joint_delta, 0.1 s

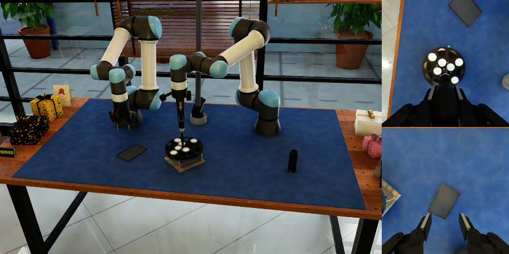R joints -3 -13 125 112 90 -3, 434 -305 950, 1 0 -100, 0 -100 0, 52. L joints 34 9 91 100 88 -41, 436 -2 1032, -4 -2 -100, -97 -26 4, 34. Camera 2000 385 1867, -85 -19 -49, -19 98 -4

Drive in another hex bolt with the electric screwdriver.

L502494514521510502490
